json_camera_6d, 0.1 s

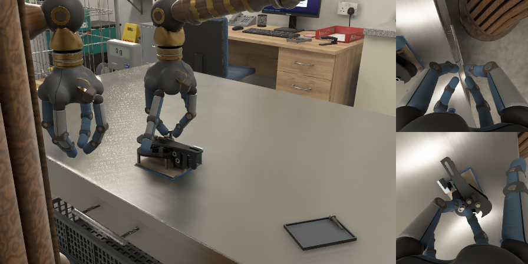R -68 -5 1065, -1 93 38, -93 -15 34, 10, tips 0 -13 179, 134 0 168, 0 17 179, -134 0 167. L -268 29 937, -1 93 37, -18 36 -91, 29, tips 0 24 179, 24 0 179, 0 -24 179, -23 1 179. Base. Camera 488, 1 -93 -37
{"right": {"position": [-0.068, -0.005, 1.065], "rotation": [-0.375, 0.345, -0.860, -0.927, -0.147, 0.345], "gripper": 0.010, "thumb": [0.000, -0.013, 0.179], "index": [0.134, 0.000, 0.168], "middle": [0.000, 0.017, 0.179], "ring": [-0.134, 0.000, 0.167]}, "left": {"position": [-0.268, 0.029, 0.937], "rotation": [0.984, 0.076, -0.161, -0.178, 0.365, -0.914], "gripper": 0.029, "thumb": [0.000, 0.024, 0.179], "index": [0.024, 0.000, 0.179], "middle": [0.000, -0.024, 0.179], "ring": [-0.023, 0.001, 0.179]}, "base": [0.000, 0.000, 0.000]}

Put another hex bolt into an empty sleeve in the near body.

{"right": {"position": [-0.068, -0.005, 1.065], "rotation": [-0.375, 0.345, -0.861, -0.927, -0.147, 0.345], "gripper": 0.000, "thumb": [0.000, -0.009, 0.177], "index": [0.138, 0.000, 0.163], "middle": [0.000, 0.011, 0.176], "ring": [-0.132, 0.000, 0.168]}, "left": {"position": [-0.268, 0.029, 0.937], "rotation": [0.984, 0.077, -0.161, -0.178, 0.365, -0.914], "gripper": 0.028, "thumb": [0.000, 0.024, 0.179], "index": [0.024, 0.000, 0.179], "middle": [0.000, -0.024, 0.179], "ring": [-0.024, 0.000, 0.179]}, "base": [0.000, 0.000, 0.000]}
